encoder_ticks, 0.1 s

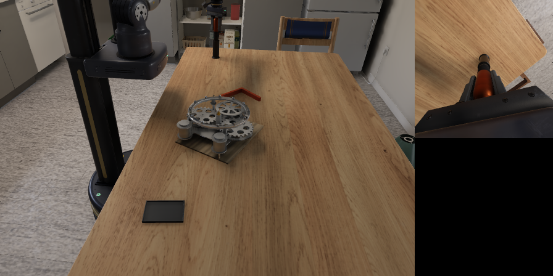R joints -63 72 35 0 73 3, 358 579 936, 0 -1 -100, -86 50 -1, 33. Torso joints 594. Base. Camera 514 -1245 1439, -9 81 -57, 99 12 1
1331,2870,2445,2046,2876,2086,33,594,0,0,2048

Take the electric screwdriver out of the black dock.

1333,2847,2441,2051,2904,2082,0,595,0,0,2048
